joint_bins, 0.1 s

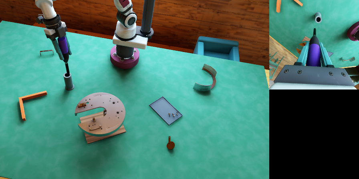R joints 43 17 93 -10 90 -136, 316 -209 270, 14 25 -96, -88 48 0, 34. Camera 1067 175 1042, -63 -6 -77, -18 98 7

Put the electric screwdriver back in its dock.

132 132 134 129 120 117 0
